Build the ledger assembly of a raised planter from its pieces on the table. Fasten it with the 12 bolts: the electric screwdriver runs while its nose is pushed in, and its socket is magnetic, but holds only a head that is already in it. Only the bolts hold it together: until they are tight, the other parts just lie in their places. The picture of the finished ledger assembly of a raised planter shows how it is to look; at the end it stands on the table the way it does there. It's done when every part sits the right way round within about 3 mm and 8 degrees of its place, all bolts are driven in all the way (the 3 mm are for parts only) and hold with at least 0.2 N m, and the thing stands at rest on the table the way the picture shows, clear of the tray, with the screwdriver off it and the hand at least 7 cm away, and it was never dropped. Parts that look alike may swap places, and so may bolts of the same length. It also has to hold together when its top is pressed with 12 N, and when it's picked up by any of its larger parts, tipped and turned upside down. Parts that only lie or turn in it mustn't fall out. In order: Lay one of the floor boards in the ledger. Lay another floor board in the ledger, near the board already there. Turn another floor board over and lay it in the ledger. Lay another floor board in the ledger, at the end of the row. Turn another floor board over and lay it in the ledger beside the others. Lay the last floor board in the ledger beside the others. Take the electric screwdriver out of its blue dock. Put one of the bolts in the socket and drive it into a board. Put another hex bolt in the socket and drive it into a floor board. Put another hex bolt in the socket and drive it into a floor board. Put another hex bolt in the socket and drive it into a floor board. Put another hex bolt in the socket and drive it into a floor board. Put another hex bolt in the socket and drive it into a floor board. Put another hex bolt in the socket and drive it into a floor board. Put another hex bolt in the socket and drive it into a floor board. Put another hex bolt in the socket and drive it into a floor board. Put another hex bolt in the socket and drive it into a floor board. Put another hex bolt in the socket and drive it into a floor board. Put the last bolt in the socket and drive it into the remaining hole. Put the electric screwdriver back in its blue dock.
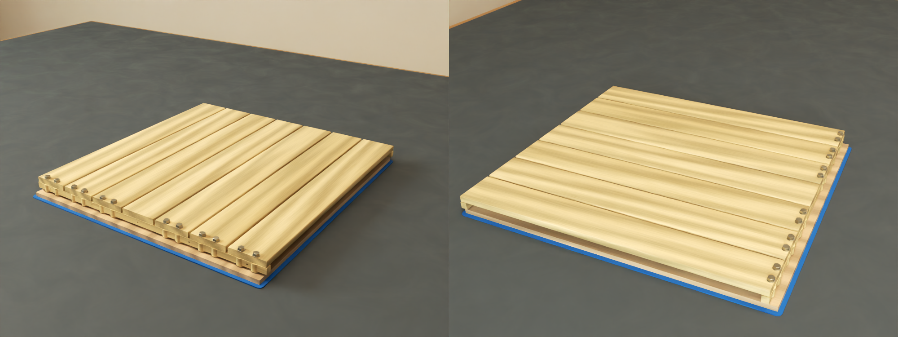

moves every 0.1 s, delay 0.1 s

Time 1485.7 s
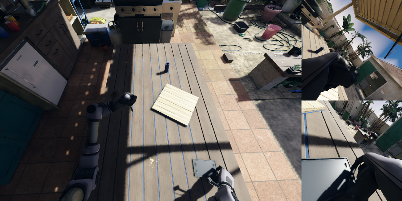C560 R602703235500600500575500566006t516532608i522561609m505544574r489540566l473538560e583623143 L483629323593489465466508406000t535437603i521463569m505464568r489468563l474468557e429647235 E500560

R500505501 Li498493487m503493490r502488492l501491492
R500505501 Li498493487m503493490r502488492l501491491
R499504500 Li498493487m503493490r502488492l501491491
R500500500 Li498493487m503493490r502488492l501491491
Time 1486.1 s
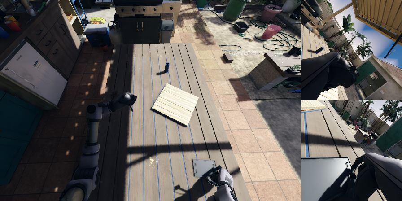C560 R602705235500600501575500566006t516532608i522561609m505544574r489540566l473538560e582624143 L483629323593489466466508406000t535437603i521463569m505464568r489468563l474467557e429647235 E500560

Li498493487m503493490r502488492l501491492
R500500499 Li498493487m503493490r502488492l501491492
Li498493487m503493490r502488492l501491492
Li498493487m503493490r502488492l501491492
Li498493487m503493490r502488492l501491491
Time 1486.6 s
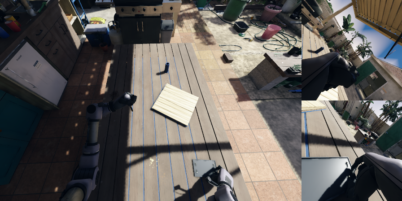C560 R602705235500600500575500566005t516532608i522561609m505544574r489540566l473538560e582624143 L483629323593489465466508406000t535437603i521463569m505464568r489468563l474468557e429647235 E500560

Rt499500500 Li498493487m503493490r502488492l501491491
Rt500502500i500497500 Li498493487m503493490r502488492l501491491
R500501500t500504499i500498499m500500499l500500499 Li498493487m503493490r502488492l501491492
R500502500t501506498i500496498m500500497r500500497l500500497 Li498493487m503493490r502488492l501491492
Rt501506498i500496498 Li498493487m503493490r502488492l501491492
Rt500503499i500497499m500500497r500500497 Li498493487m503493490r502488492l501491491
Rt500503499i500497499m500500497r500500497l500500498 Li498493487m503493490r502488492l501491491
